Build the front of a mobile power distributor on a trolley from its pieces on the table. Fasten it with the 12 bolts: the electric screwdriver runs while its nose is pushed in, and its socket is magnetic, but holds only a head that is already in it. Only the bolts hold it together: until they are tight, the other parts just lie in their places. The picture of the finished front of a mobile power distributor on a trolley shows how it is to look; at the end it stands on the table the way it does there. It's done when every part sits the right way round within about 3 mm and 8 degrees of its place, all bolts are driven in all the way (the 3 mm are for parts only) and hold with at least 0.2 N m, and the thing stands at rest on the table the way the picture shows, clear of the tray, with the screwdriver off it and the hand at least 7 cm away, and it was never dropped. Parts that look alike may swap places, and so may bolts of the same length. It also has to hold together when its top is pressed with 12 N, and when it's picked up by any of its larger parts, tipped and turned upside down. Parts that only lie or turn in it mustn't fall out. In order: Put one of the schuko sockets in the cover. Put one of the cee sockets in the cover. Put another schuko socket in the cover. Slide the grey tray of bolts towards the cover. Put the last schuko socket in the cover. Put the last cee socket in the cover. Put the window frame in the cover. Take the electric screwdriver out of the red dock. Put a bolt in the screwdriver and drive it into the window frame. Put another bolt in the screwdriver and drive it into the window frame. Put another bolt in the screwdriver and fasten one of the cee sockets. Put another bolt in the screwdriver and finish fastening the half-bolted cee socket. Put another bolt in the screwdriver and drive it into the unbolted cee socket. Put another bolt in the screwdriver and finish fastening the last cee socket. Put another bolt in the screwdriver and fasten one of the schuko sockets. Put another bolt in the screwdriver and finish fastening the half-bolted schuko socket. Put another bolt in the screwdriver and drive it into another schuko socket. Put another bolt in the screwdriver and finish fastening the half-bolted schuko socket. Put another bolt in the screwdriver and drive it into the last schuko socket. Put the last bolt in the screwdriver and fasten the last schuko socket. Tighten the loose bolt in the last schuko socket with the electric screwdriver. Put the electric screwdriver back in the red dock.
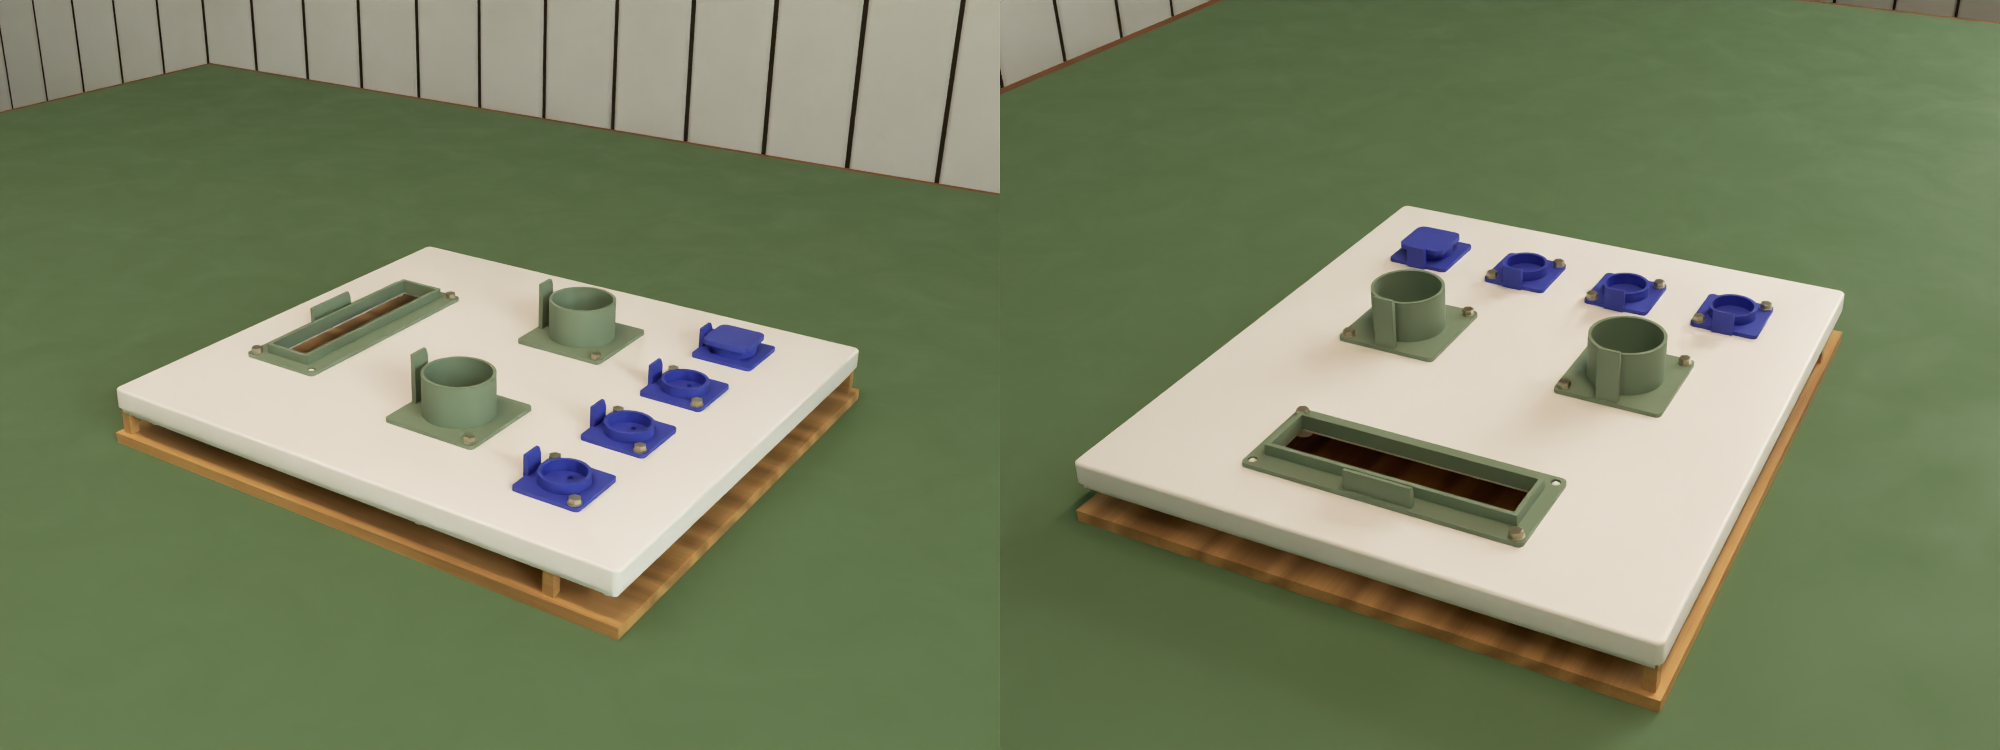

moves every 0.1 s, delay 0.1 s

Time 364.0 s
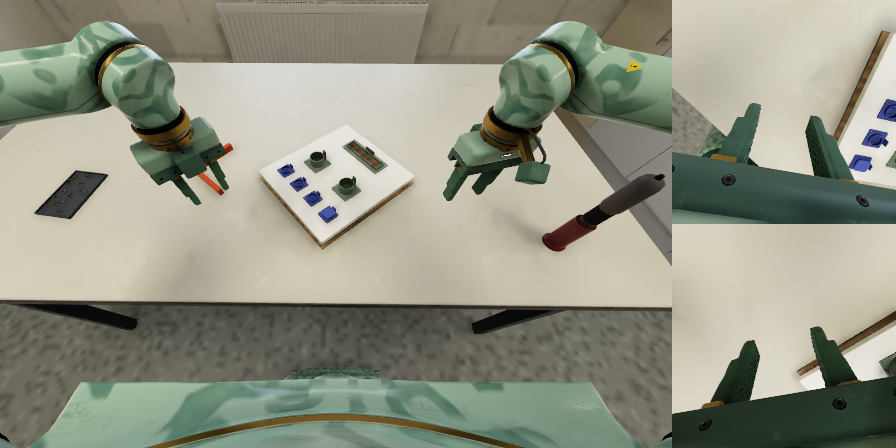C558 R558594326499600501403499476051e617532283 L442591324499600502577500564046e379528284 E500558

hold
hold
hold
hold
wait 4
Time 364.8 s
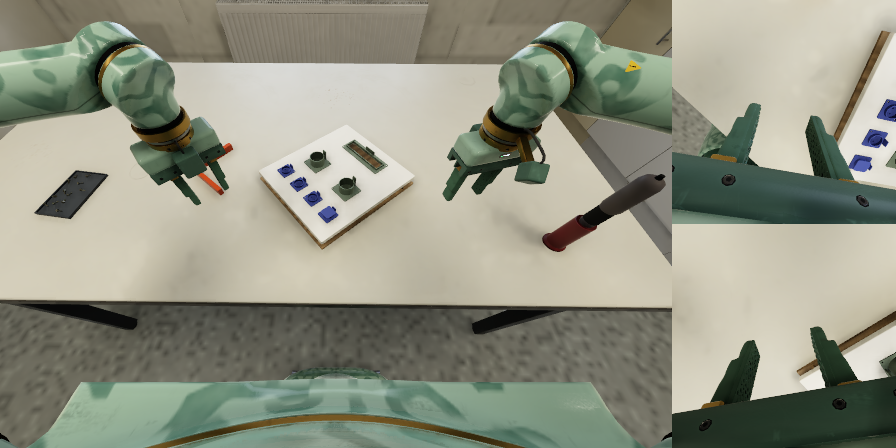C558 R558594327499600501403499476051e617532283 L442591324499600502577500564046e379528284 E500558

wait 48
R500498499500500500511
R504490499500497500500
R509479499500494500500
R514468499500490500500
R518460499500488500500
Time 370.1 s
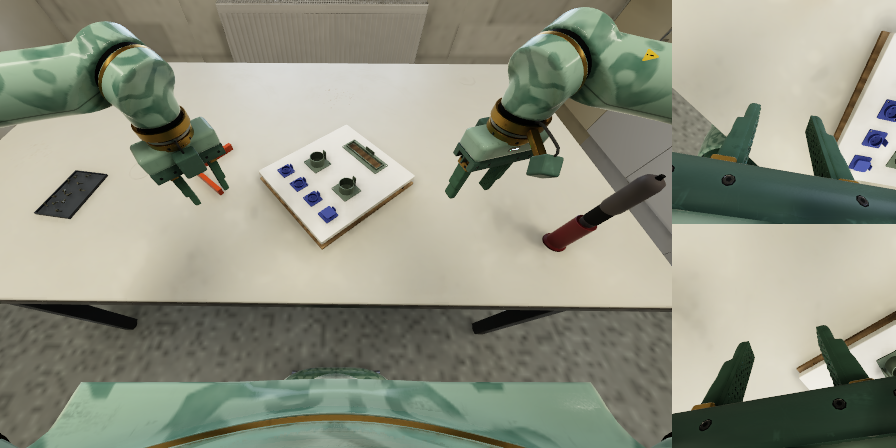C558 R561588326499600500405499470062e618528280 L442591324499600502577500564046e379528284 E500558

R521455498500486500500
R525454498500483500500
R530458498500480499500
R534464498500477499500
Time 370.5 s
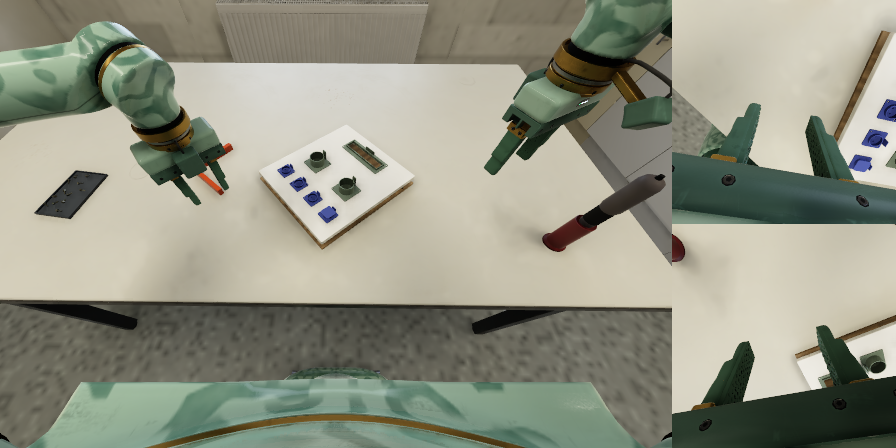C558 R571569326499600501414499449062e622519273 L442591324499600502577500564046e379528284 E500558

R540474498499472500500
R547483497499468499500
R552492497500466499500
R554499497500464499500
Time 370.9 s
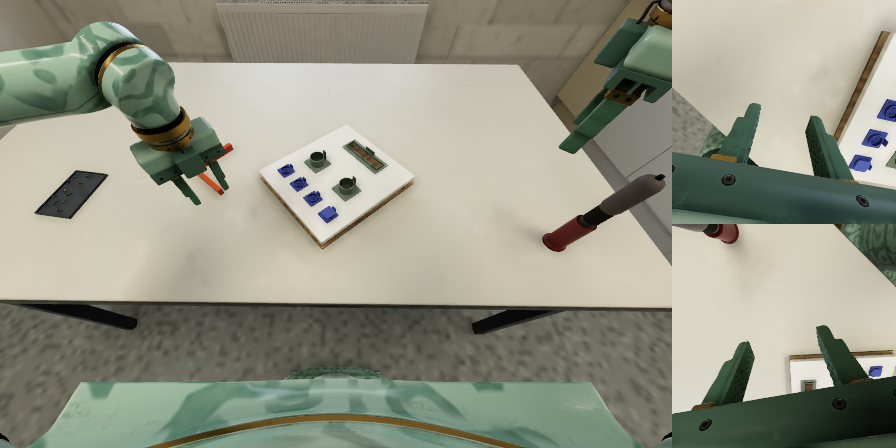C558 R588559325499600500444499417062e627517263 L442591324499600502577500564046e379528284 E500558

R555502497500463499500
R554503497500463499500
R549505497500467499500
R542506498500472499500
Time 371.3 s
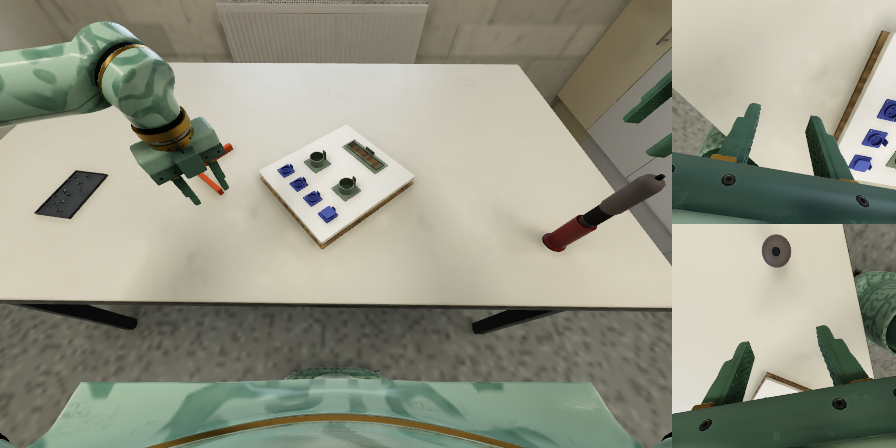C558 R611559324499600500495500400062e631519254 L442591324499600502577500564046e379528284 E500558

R532505498500478499500
R522504499500485499500
R512502499500492499500
hold
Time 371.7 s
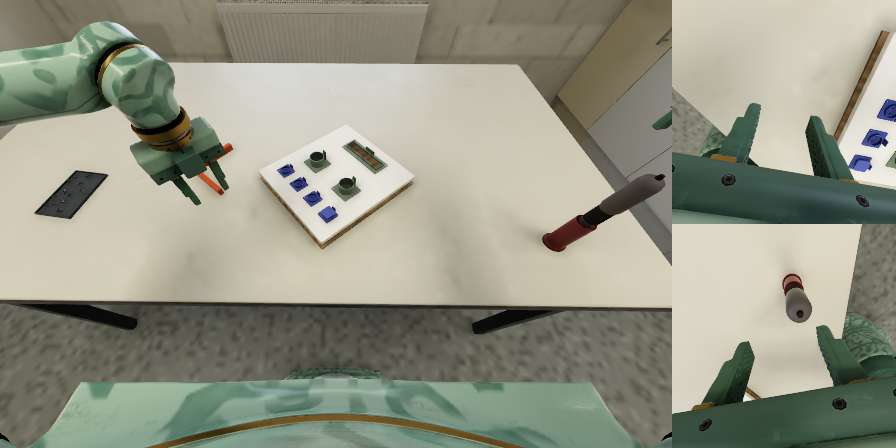C558 R623561323499600499523499403062e632520252 L442591324499600502577500564046e379528284 E500558

hold
hold
hold
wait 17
R500502498
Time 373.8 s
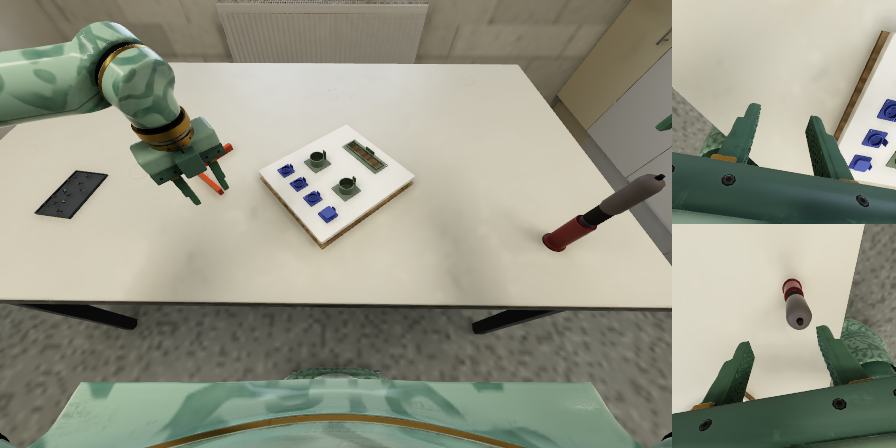C558 R623561323500600499524499403062e632520252 L442591324499600502577500564046e379528284 E500558

R501506496
R501510493
R501514492
R501518492
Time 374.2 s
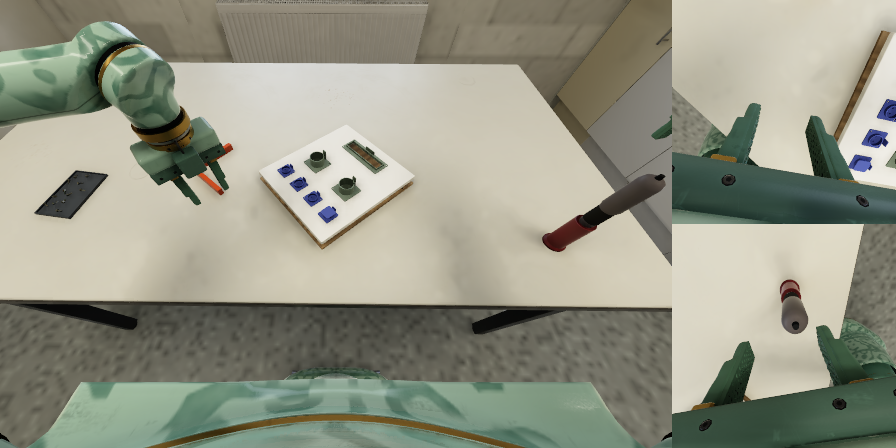C558 R624566320500600499524499403062e633523249 L442591324499600502577500564046e379528284 E500558

R501522492
R501525493
R500527496
R500528498
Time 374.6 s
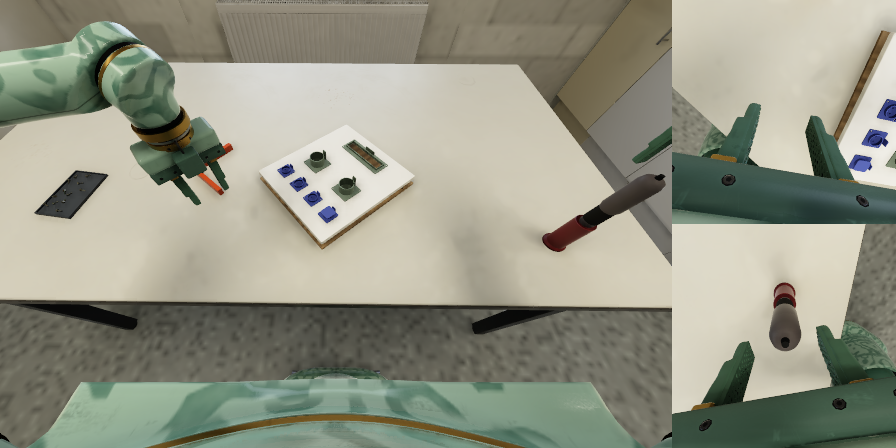C558 R624577318500600499524499403062e634528246 L442591324499600502577500564046e379528284 E500558

R499526499
R500524500
R501520499500500500500
R501515499
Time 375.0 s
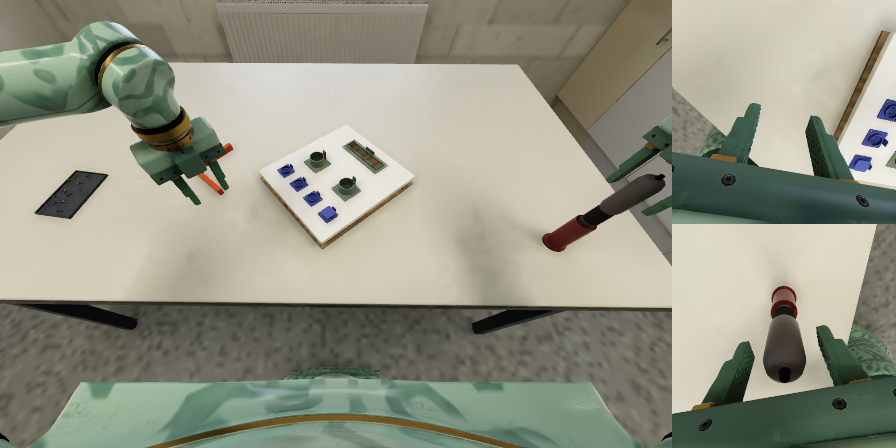C558 R624587318500600499524499403062e635530245 L442591324499600502577500564046e379528284 E500558

R500510500
R499506500
hold
R500500499
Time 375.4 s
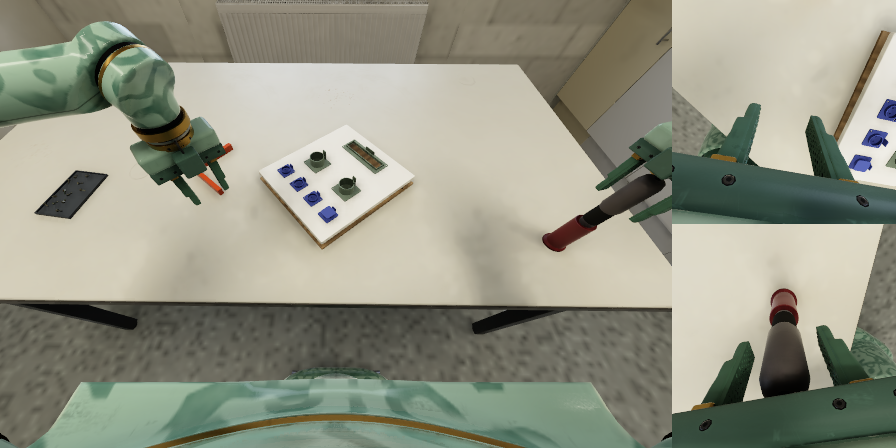C558 R624591318500600499524499403062e635530246 L442591324499600502577500564046e379528284 E500558

R500499499500500500460
R500499500500500500460
R500499500500500500460
R500500499500500500466
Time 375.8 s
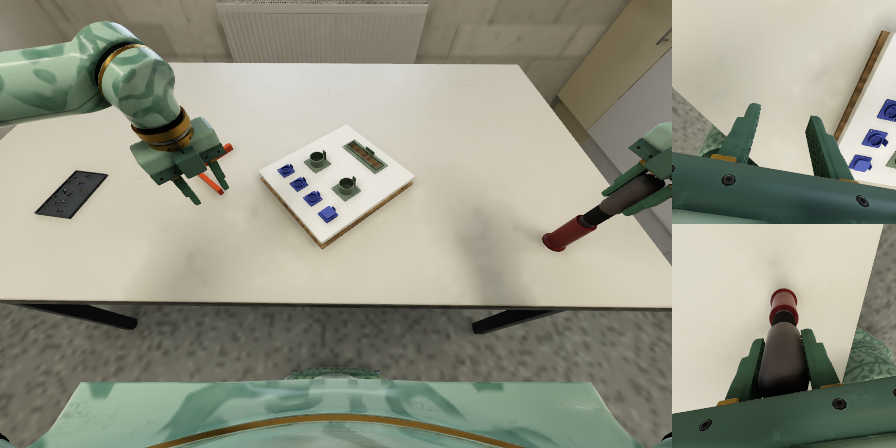C558 R624590318500600499524499403034e635530246 L442591324499600502577500564046e379528284 E500558

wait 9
R500496500
R500492500
R500485500
R500478499
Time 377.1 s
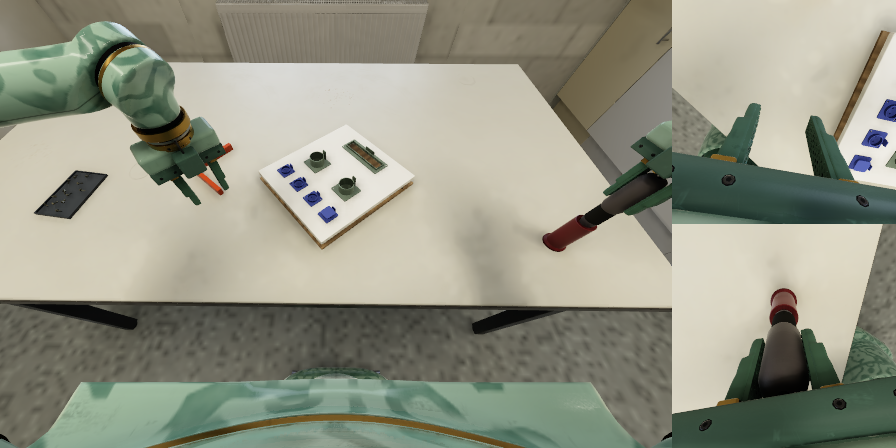C558 R624589318500600499524499403034e634530245 L442591324499600502577500564046e379528284 E500558

R500473499
R500469500
R499465500
R499463500e498487504
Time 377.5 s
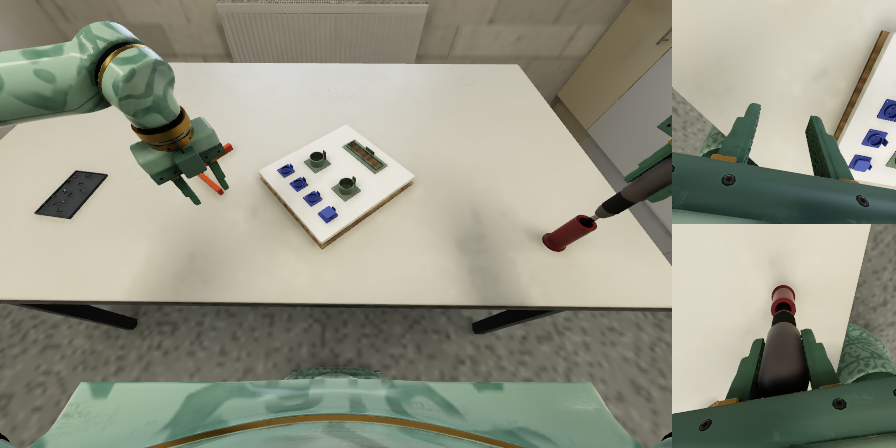C558 R624577318500600499524499403034e634528246 L442591324499600502577500564046e379528284 E500558

R500463500
R500465500
R500471500
R500476500
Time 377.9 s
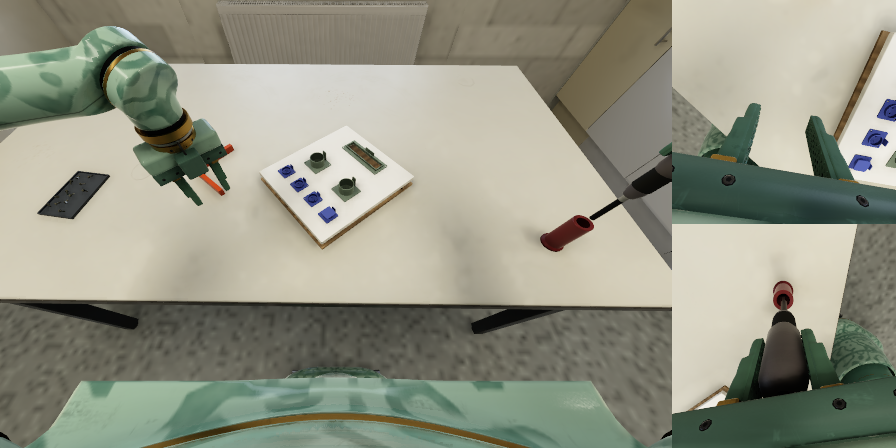C558 R624563318500600499524499403034e633524249 L442592324499600502577500564046e379529285 E500558

R500485499
hold
hold
hold
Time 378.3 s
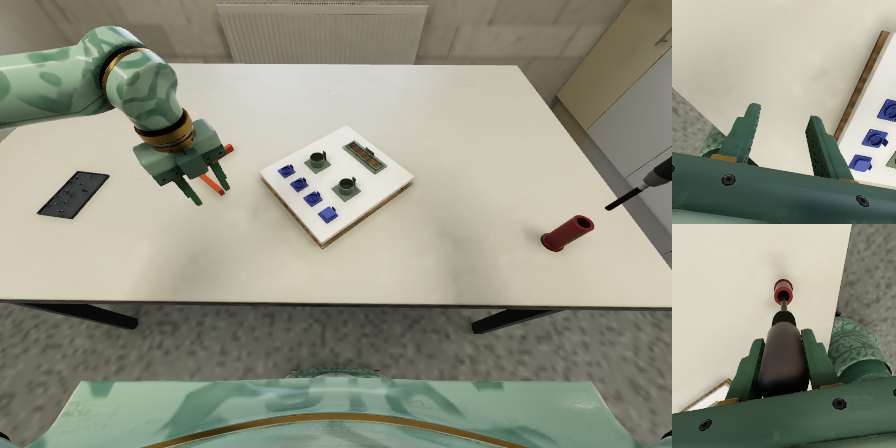C558 R624558318500600499524499403034e633522249 L442592324499600502577500564046e379529285 E500558

hold
hold
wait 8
B501501500
B503506500
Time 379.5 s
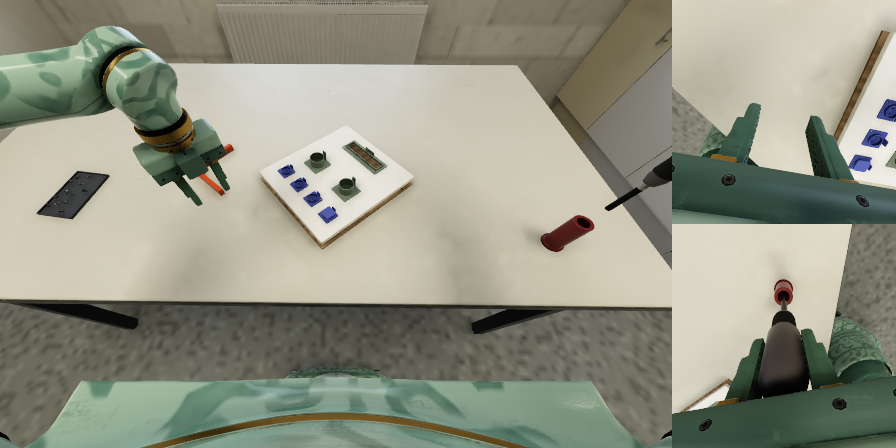C558 R624559318500600499524499403034e633522249 L442592324499600502577500564046e379529285 E500558

B507512500
B512519499
B516525499
B519530499
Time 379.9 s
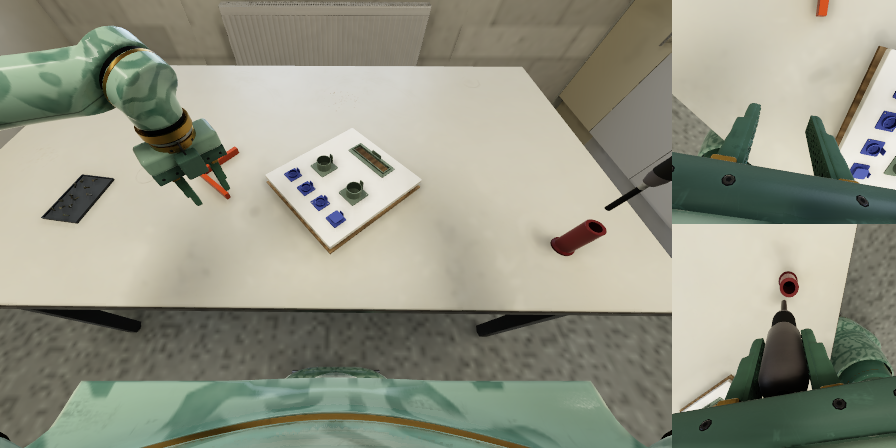C558 R624559318500600499524499403034e633522249 L442592324499600502577500564046e379529285 E500558

B521534500
B523538499
R498498500 B524540499
B525540499
